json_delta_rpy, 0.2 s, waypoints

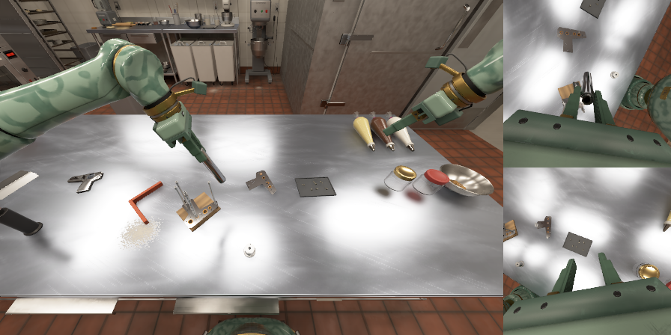R 567 -395 308, 34 32 -88, 60 -80 -6, 42. L 491 132 281, 0 -35 -94, -97 -25 9, 24. Base. Head 0 46. Camera 164 0 570, 69 0 -72, 0 -100 0

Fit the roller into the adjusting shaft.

{"right": {"position": {"x": 0.3, "y": 0.3, "z": -0.2}, "rotation": {"roll": -0.1, "pitch": 0.0, "yaw": 0.1}}, "left": {"position": {"x": -3.4, "y": 3.8, "z": 5.5}, "rotation": {"roll": 1.3, "pitch": 3.4, "yaw": 8.5}, "grip": 0.00}, "base": {"forward": 0.0, "left": -0.2, "turn_left": 0.0}, "head": {"pan": -0.1, "tilt": 0.0}}
